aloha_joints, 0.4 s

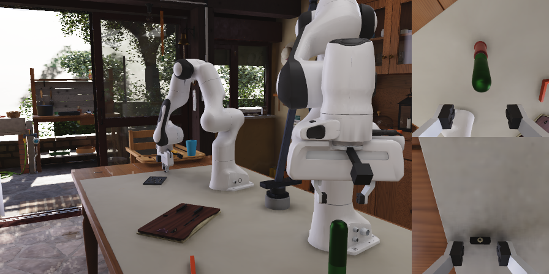R joints -70 25 -1 142 1 13 -70, 211 -799 20, 0 -1 -100, 2 100 -1, 37. L joints -56 -15 10 142 3 53 11, 367 681 285, 1 0 -100, 87 -50 1, 58. Camera 863 1145 487, -42 -90 -14, -90 43 -1
[-0.983, -0.255, 0.170, 2.476, 0.061, 0.918, 0.190, 0.72, -1.219, 0.444, -0.016, 2.476, 0.017, 0.222, -1.229, 0.46]

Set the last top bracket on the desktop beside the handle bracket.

[-0.983, -0.255, 0.170, 2.476, 0.061, 0.917, 0.190, 0.72, -1.219, 0.459, -0.015, 2.471, 0.017, 0.210, -1.229, 0.46]
